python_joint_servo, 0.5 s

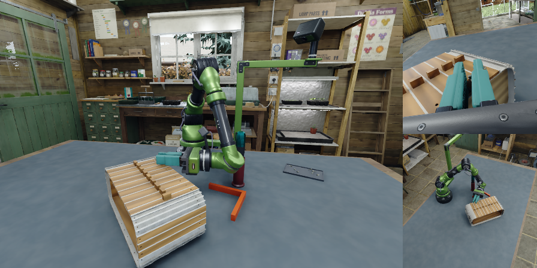R joints -22 46 10 111 -119 134 -69, 356 -20 142, 8 -100 0, -100 -8 0, 12. Camera 864 198 366, -95 -17 -26, -18 98 0
arm.servo_j([-0.385, 0.802, 0.170, 1.929, -2.082, 2.335, -1.209])
arm.gripper.move(0.012)

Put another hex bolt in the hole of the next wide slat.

arm.servo_j([-0.361, 0.704, 0.231, 1.943, -2.063, 2.322, -1.265])
